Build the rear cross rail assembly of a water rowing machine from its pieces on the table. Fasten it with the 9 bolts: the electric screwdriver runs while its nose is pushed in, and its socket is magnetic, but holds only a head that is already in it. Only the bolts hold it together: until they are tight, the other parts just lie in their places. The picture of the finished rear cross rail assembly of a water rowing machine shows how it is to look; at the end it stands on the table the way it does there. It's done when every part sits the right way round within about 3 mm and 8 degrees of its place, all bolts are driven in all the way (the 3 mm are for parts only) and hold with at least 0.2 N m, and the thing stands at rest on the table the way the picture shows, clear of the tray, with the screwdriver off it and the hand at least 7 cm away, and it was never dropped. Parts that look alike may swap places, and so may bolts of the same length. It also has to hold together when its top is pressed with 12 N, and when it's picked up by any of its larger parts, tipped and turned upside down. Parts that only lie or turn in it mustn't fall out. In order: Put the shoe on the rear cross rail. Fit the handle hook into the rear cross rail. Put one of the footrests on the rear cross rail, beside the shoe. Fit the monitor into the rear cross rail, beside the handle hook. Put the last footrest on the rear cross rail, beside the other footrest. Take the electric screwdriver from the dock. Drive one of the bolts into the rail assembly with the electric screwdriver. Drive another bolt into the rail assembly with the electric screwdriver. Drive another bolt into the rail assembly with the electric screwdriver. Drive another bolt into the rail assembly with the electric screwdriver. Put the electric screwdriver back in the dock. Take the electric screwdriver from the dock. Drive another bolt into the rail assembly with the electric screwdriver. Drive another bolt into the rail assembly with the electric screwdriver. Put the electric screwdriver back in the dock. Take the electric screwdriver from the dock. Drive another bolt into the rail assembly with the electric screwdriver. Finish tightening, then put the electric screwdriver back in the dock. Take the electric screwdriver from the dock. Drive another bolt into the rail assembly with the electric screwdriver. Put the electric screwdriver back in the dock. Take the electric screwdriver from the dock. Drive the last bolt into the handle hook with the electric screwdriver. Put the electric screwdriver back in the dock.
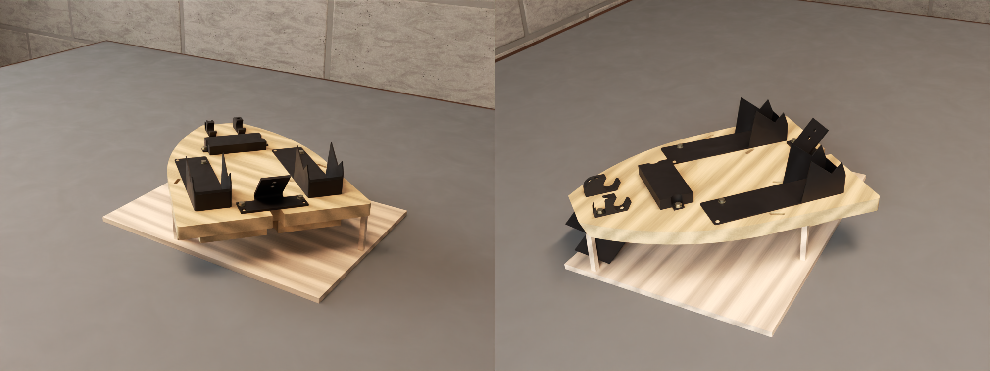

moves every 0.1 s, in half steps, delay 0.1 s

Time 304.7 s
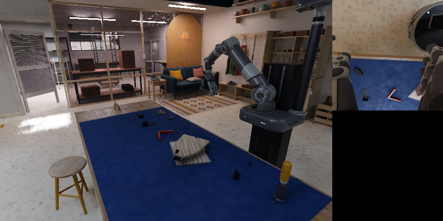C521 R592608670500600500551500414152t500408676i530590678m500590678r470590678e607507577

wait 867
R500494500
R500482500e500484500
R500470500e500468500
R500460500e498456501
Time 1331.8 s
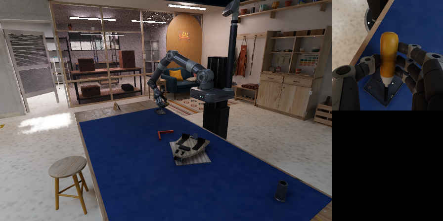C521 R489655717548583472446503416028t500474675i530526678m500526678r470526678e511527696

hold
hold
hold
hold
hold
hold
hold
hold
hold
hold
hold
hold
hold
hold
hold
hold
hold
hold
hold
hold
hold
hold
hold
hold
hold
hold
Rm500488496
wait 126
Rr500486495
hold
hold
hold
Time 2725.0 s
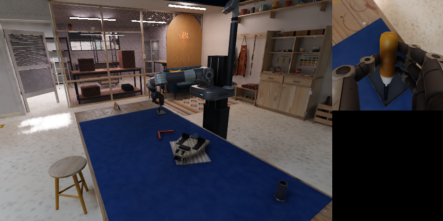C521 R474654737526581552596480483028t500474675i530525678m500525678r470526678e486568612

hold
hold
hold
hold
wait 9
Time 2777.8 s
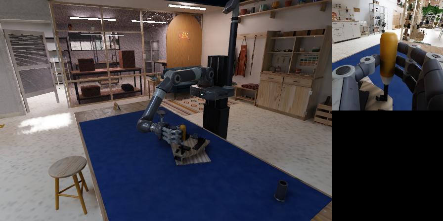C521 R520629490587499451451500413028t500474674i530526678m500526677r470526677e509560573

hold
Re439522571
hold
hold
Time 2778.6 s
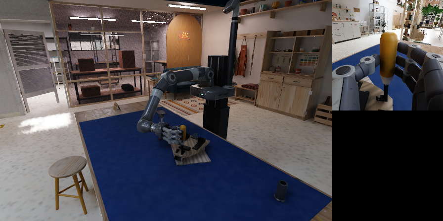C521 R520629490587499451451500413028t500474674i530526678m500526678r470526678e501562582

Rm500487496
Rt500520493i500484494
R501510502
hold
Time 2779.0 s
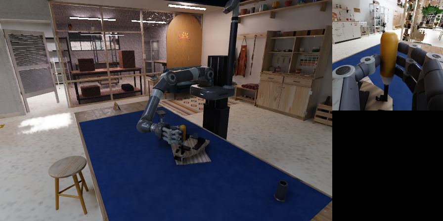C521 R520629490587499451451500413029t500474674i530526678m500526678r470526678e501562582

hold
R503512500
hold
Rt500522491r500488496
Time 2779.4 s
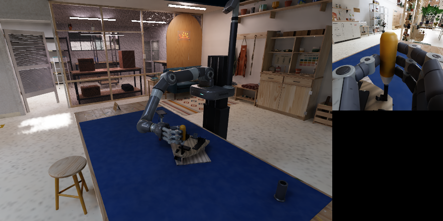C521 R520629490587499451451500413029t500474675i530526677m500526677r470526678e501562582

hold
hold
hold
hold
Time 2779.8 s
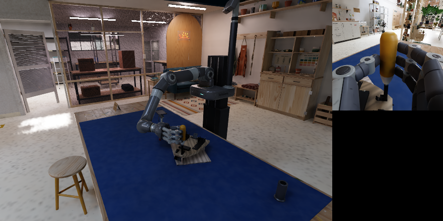C521 R520629490587499451451500413029t500474675i530526677m500526677r470525677e501562582

hold
hold
Re479520531
hold
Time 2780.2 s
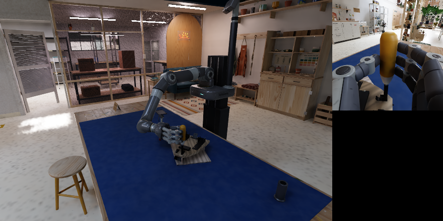C521 R520629490587499451451500413029t500474675i530526677m500526677r470525677e501562582

hold
hold
R503510500501498502500i500486496
R500508503501494502500
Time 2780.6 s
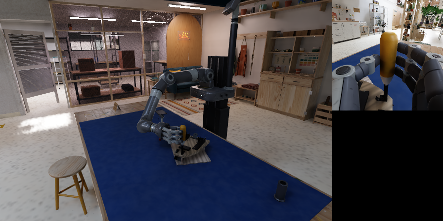C521 R520629490587499451451500413029t500474675i530525677m500526677r470525677e498564586

R500504500501490502500
R500500500500492500500
R500498500
R501492502
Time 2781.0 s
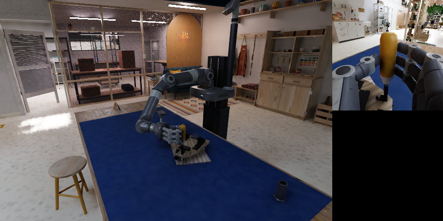C521 R520628490589499455455500411029t500474675i530525677m500526677r470526677e499566585

R501486502
R498478501500500500500
R497474503
R497480503i500487496
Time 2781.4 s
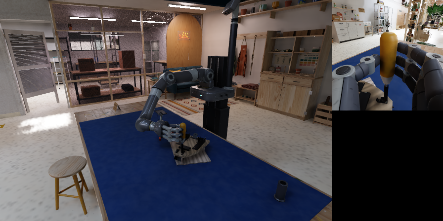C521 R520625490589499455455500411029t500474675i530525677m500526677r470526677e499563585

R498488501
R500494500
hold
hold
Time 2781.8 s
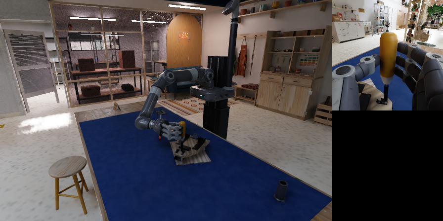C521 R519623490589499455455500411029t500474675i530525677m500526677r470526677e499561586

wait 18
Rr500488497
hold
hold
hold
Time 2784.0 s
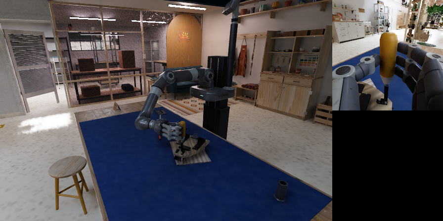C521 R519623490590499455455500410029t500474675i530525677m500526677r470526678e499561586

hold
hold
hold
hold
hold
hold
hold
hold
hold
hold
hold
hold
hold
hold
hold
hold
hold
hold
hold
hold
hold
hold
hold
hold
hold
hold
hold
hold
hold
hold
hold
hold
hold
hold
hold
hold
hold
hold
hold
hold
Rt500523491
Rr500487496
hold
hold
hold
hold
hold
hold
hold
hold
Ri500488496
hold
hold
hold
hold
hold
hold
hold
hold
hold
hold
hold
hold
Ri500488497
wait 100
R500496500
R503492497
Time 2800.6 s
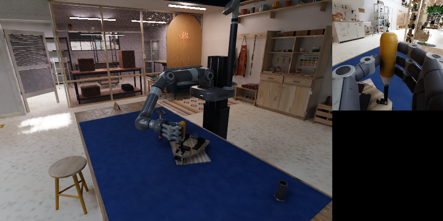C521 R519623490590499455455500410029t500474675i530526678m500526677r470526678e499561586

R508488494500502500500
R520486481502506499500
R537486467499508498500
R557488456499512498500
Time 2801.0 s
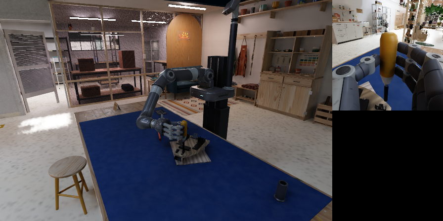C521 R524621485588499452452500412029t500474675i530526678m500526677r470526678e500557585

R570490447500516500500
R575492443500516500500
R575494443500516500500e524470475
R575494443501518502500
